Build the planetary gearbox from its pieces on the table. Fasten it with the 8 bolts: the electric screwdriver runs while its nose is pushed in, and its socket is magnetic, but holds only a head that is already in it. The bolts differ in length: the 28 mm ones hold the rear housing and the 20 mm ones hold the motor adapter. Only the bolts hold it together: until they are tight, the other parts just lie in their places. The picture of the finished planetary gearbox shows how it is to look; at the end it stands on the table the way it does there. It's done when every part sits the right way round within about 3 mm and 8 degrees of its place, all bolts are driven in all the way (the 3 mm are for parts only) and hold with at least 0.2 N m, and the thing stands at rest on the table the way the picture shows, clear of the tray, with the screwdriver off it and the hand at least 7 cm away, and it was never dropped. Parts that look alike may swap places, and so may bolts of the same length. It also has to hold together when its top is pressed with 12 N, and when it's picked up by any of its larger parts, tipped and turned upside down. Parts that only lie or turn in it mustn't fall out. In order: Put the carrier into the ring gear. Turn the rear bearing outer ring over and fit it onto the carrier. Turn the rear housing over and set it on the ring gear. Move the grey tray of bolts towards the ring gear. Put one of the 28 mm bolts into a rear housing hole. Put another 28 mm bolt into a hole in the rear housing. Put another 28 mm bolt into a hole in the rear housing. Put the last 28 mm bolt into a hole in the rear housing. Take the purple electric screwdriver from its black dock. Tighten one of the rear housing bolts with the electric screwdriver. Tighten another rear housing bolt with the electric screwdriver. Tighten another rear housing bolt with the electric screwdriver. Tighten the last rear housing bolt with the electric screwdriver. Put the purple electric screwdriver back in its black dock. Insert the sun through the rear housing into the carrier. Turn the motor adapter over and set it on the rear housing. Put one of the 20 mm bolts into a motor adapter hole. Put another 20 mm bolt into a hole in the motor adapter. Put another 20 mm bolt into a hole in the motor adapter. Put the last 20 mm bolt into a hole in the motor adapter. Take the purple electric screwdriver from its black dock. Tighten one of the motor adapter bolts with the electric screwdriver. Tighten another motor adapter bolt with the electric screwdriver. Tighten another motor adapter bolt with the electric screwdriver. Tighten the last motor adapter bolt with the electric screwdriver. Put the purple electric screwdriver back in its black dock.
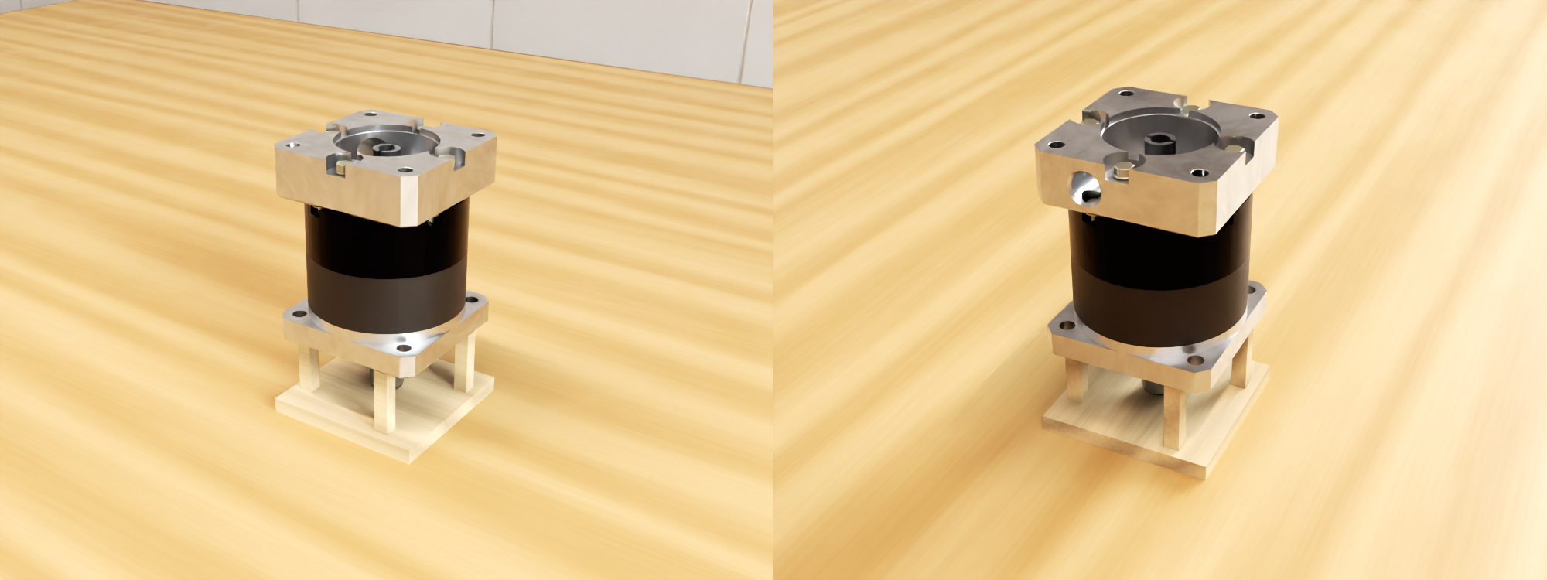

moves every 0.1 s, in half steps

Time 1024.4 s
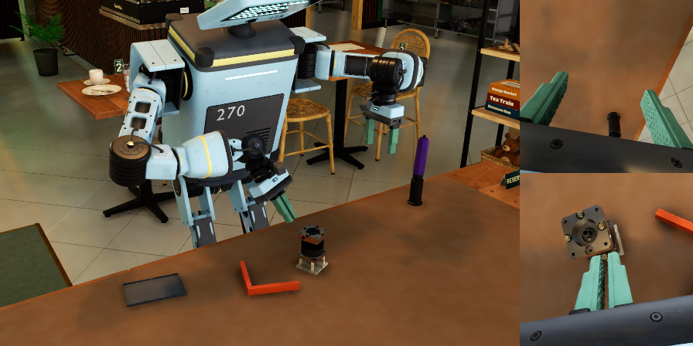C524 R520680587549583473440510421006e423630570 L581646627501600500448501586080e615608694

R539506512480488506500
R522514506489494503500
R508514502
R500512500
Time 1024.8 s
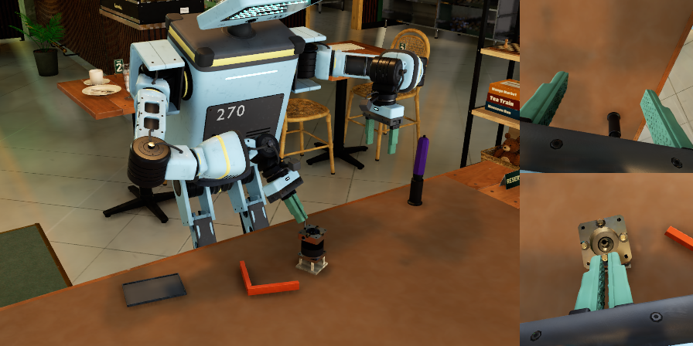C524 R526682589549581468444500417006e431631570 L581646627500600500448500586080e615608694

R498506499500500500500
hold
hold
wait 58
R502502501
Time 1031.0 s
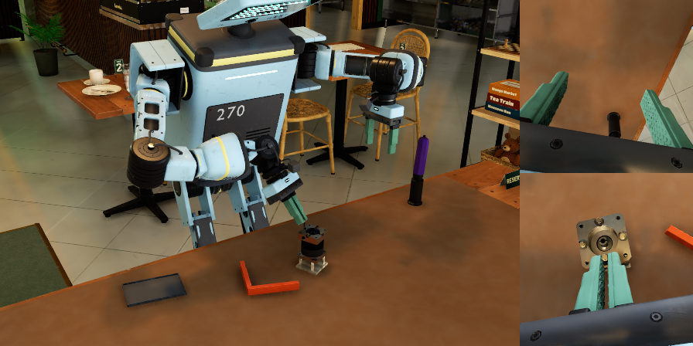C524 R526683589549581467444500417006e431632571 L581646627500600500448501586080e615608694

R502504501
R499506502499500502500
R499506502
R502506501
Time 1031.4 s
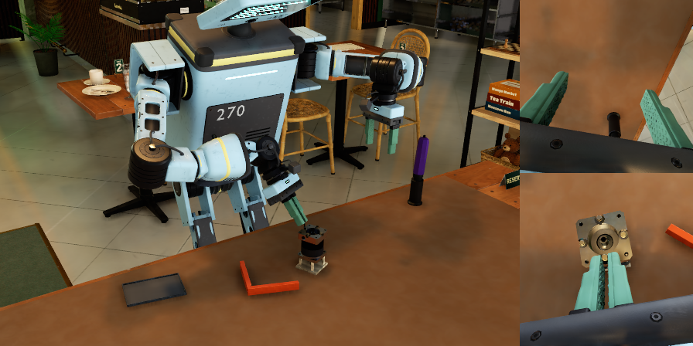C524 R526684589548581467444500417006e432632571 L581646627500600500448501586080e615608694

R502504501498500499500
R500504500
R499502502
hold
R500502500
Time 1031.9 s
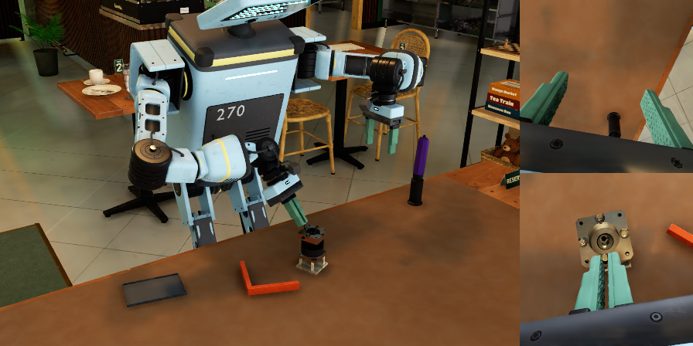C524 R526685589549581467444499417006e432633571 L581646627500600500448501586080e615608694

hold
R498502499
R498502499
hold
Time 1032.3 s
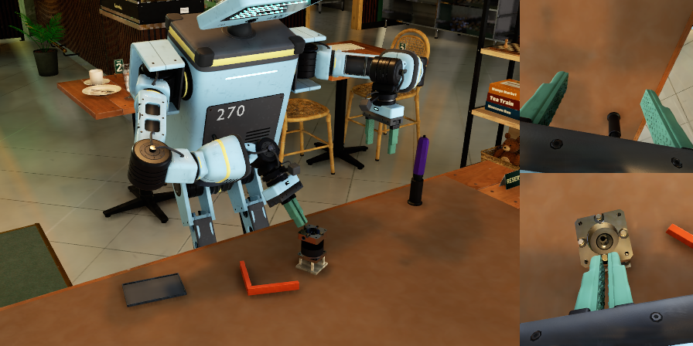C524 R526685589549581467444499417006e431633571 L581646627500600500448501586080e615608694

R500504500
R500506500
R500508500
R499506502
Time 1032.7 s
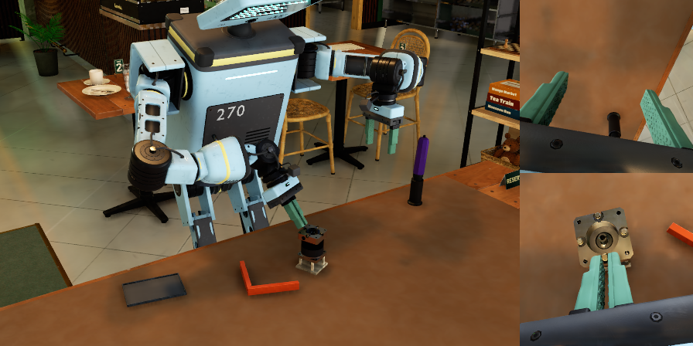C524 R526686589549581467444499417006e431634571 L581646627500600500448501586080e615608694

R499506502e504496498
hold
R500502500
R500500500499500502506
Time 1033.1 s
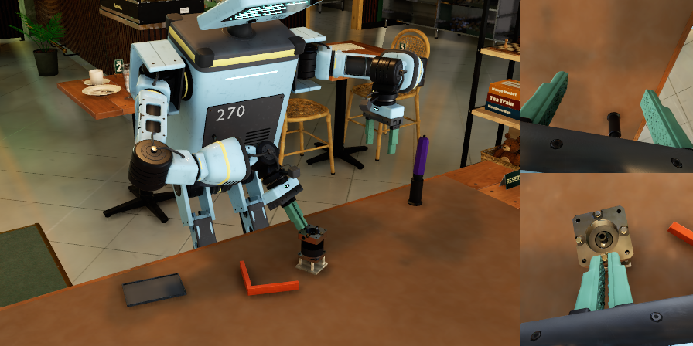C524 R526687589549581467444499417006e432633571 L581646627500600500448501586080e615608694

hold
hold
hold
hold
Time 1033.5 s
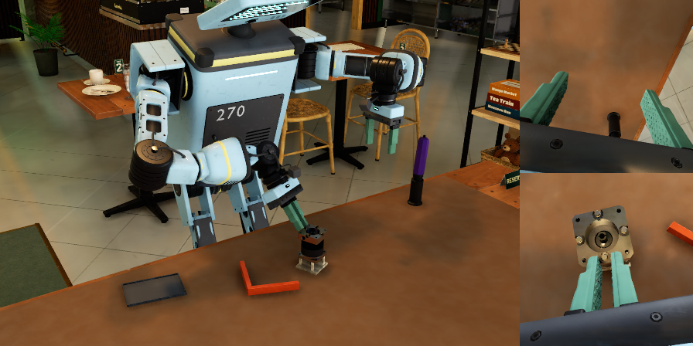C524 R526687589548581466444498417012e432633571 L581646627500600500448501586080e615608694

hold
hold
hold
hold
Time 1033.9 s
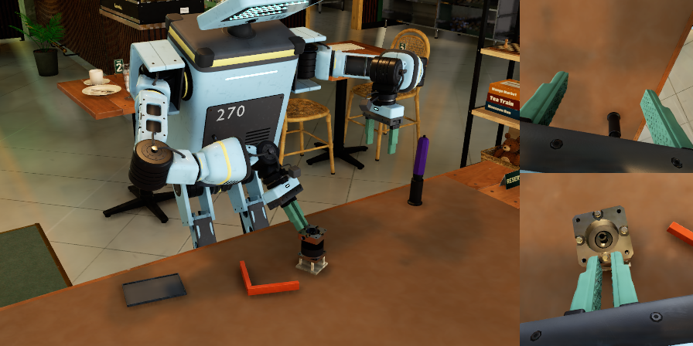C524 R526687589548581466444498417012e432633571 L581646627500600500448501586080e615608694

hold
hold
hold
hold
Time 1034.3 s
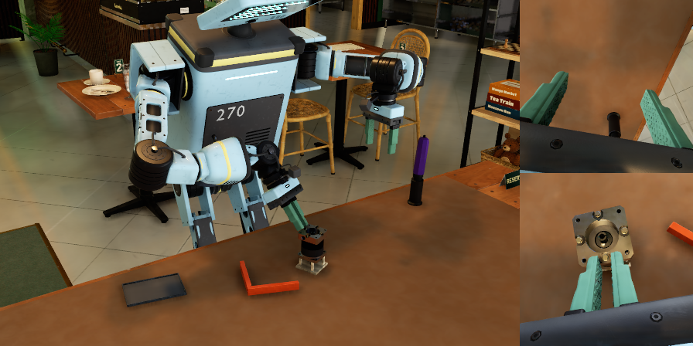C524 R526687589548581466444498417012e432633571 L581646627500600500448501586080e615608694

hold
hold
hold
hold
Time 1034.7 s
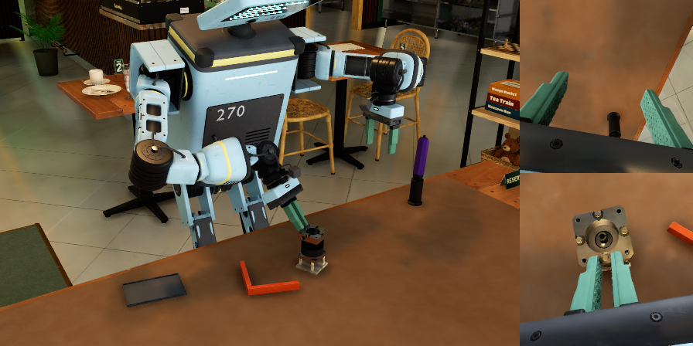C524 R526687589548581466444498417012e432633571 L581646627500600500448501586080e615608694

hold
hold
hold
hold
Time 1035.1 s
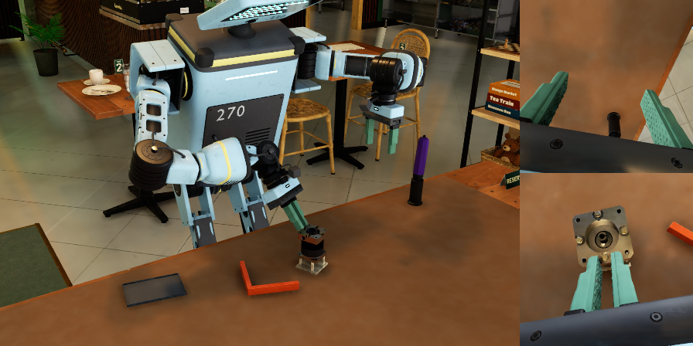C524 R526687589548581466444498417012e432633571 L581646627500600500448501586080e615608694

hold
hold
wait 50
L502500501500500500482
R500492500 L506500509500496500500
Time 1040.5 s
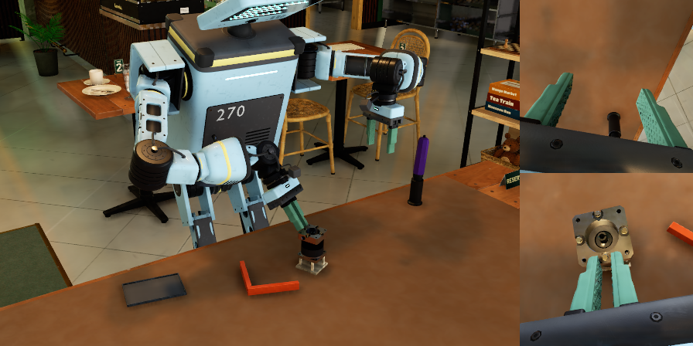C524 R526687589548581466444498417012e432633571 L581646627500600500448501585063e615608694

R502482501503500499540 L514500520500490500500
R503468499507502497540 L529500537499482502500
R502458497512506496540 L542500549498474503500
R501448494523510493540 L554500561498468503500
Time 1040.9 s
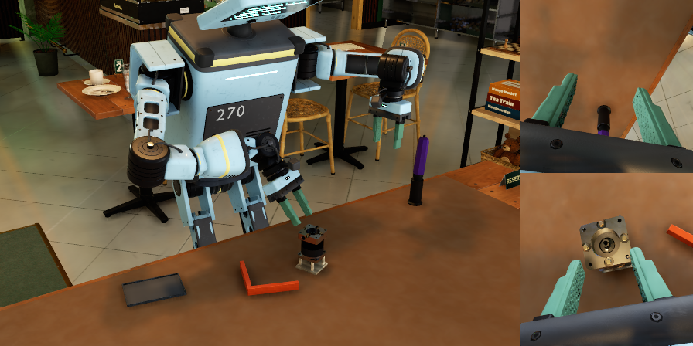C524 R526680589549582470442506419058e431631570 L589646636499600498435501576062e617608704

R500448493532514489534 L560502567498464503500
R499454490541520487500 L561502573499462502500
R499464490546522486500e463490499 L561500573501460503500
R500474488548524487500 L560502574500460504500
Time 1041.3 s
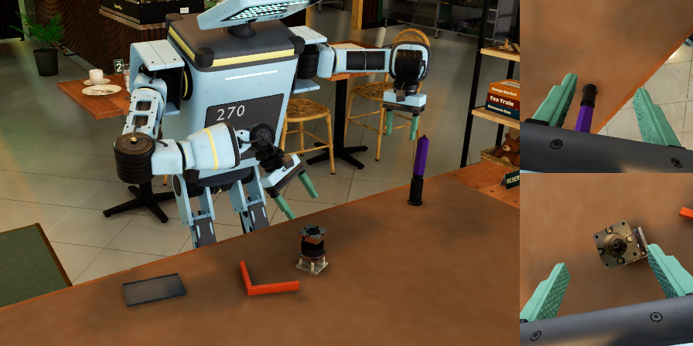C524 R526670587554583488433535435084e424628569 L602646651497600497416499555062e616607725

R503484488549524488500 L560506574500462504500
R502496489551522494500 L561506573500462504500
R500500488550522495500 L562500568498462503500
R499506490549522497500 L562498568500462504500
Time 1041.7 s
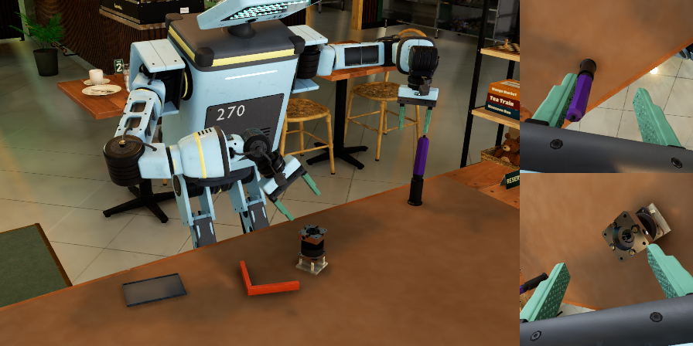C524 R526669584558581510426558465084e418630570 L615647667495600495404497529062e612604744

R497510489549522500500 L562502568500462504500
R500512488553522502500 L556508562501466503500
R501514487552520504500 L547514554501470503500
R501514487550518507500e505514503 L534520537501478503500
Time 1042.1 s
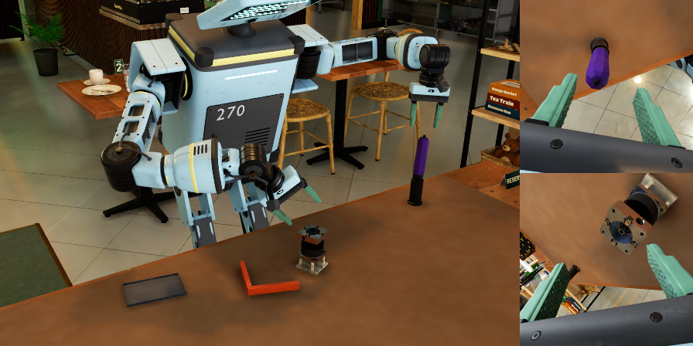C524 R526672582560574530422563501084e416634572 L626649679494600493400494504062e606601755

R501514487550518510500 L523524524501486503500
R501520487551518512500 L510524511
R498524487550516514500 L503518502
R497530489551514517500 L498510499
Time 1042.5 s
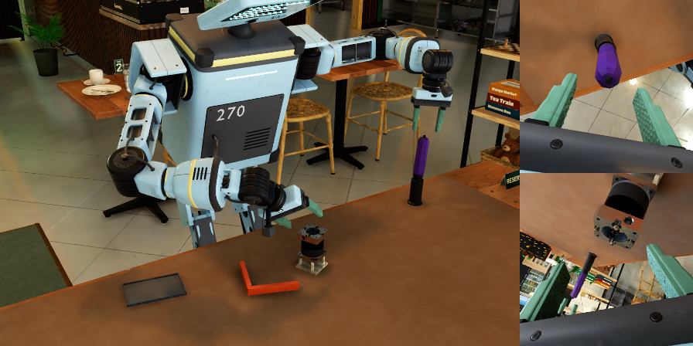C524 R526676579558565549419548533084e419639573 L628653681493600494400493500062e605601757

R497540489550514519500
R499552490549512520500
R499562490547510522500
R502568492543508522500
